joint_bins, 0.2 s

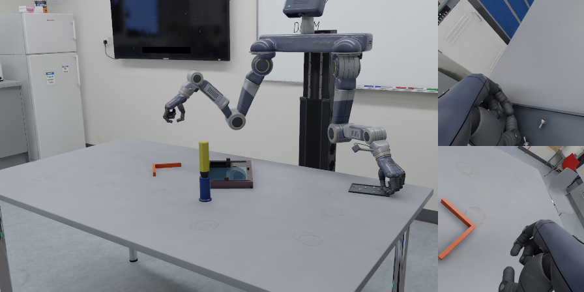R joints 59 30 -20 105 12 -96 2, 422 -489 188, 0 0 -100, 82 -57 -1, 8, tips 17 30 107, 18 63 108, 7 43 74, -10 40 66, -21 39 60. L joints 34 -4 14 100 -3 -55 6, 341 494 2, 4 5 -100, -61 -79 -7, 0, tips 17 -37 106, 19 -53 107, 6 -43 74, -10 -40 66, -21 -39 60. Torso joints 586. Base. Camera 1988 941 602, -78 -58 -24, -59 80 -2

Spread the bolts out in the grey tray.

128 128 128 128 128 128 128 22 128 128 128 128 128 128 128 128 128 128 128 128 128 128 128 128 128 128 128 128 128 128 1 129 129 128 128 127 127 128 128 126 128 128 126 128 128 126 128 128 128 128
